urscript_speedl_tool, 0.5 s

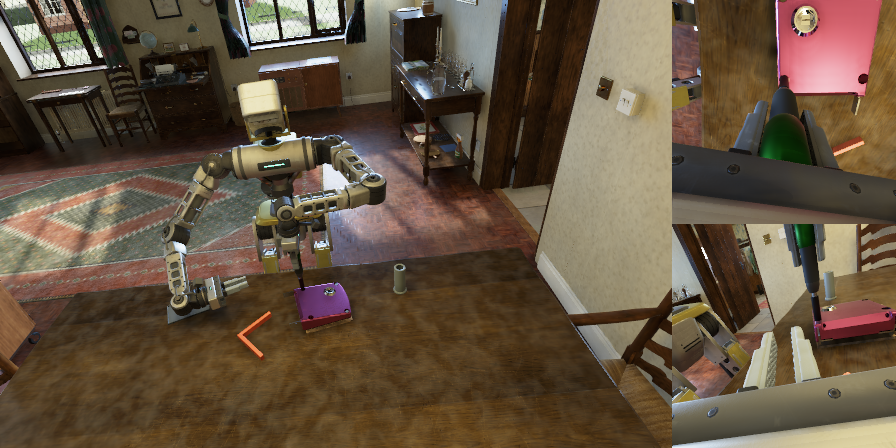R -414 861 947, 93 -1 38, 38 1 -93, 17. L -220 798 960, 0 100 0, 2 0 -100, 34. Base. Camera 987, -6 57 82, 99 11 0

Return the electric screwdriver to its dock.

speedl(in_tool([0.000, 0.000, 0.000, 0.00, 0.00, 0.00]), a=5) # right
rq_move(215) # right
speedl(in_tool([0.001, -0.002, -0.035, 0.00, 0.00, 0.00]), a=5) # left
rq_move(199) # left
set_base([0.000, 0.000, 0.000])
